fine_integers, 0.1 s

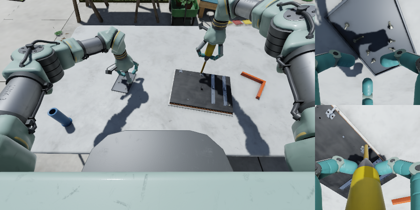R 667 -256 900, -2 -2 -100, 11 -99 1, 28, tips 0 -25 132, 18 10 132, -18 10 132. L 628 155 793, 7 -8 -99, 28 96 -6, 43, tips 0 30 133, 26 -15 133, -26 -15 133. Base. Head 0 59. Camera 97 0 1368, 52 0 -86, 0 -100 0
66660,-25645,89997,31213,1795,-273,2783,0,-2495,13168,1770,1025,13187,-1755,1030,13228,62814,15519,79292,4364,30326,-1026,4342,0,2997,13265,2571,-1480,13270,-2558,-1468,13292,0,0,0,-4,10213

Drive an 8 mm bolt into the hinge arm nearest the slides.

66605,-25676,89825,31214,1794,-275,1302,100,-390,11856,-802,-697,10682,459,-245,11332,62789,15509,79315,4365,30323,-1026,4365,0,3025,13266,2584,-1468,13261,-2570,-1468,13284,0,-13,-1,3,10213
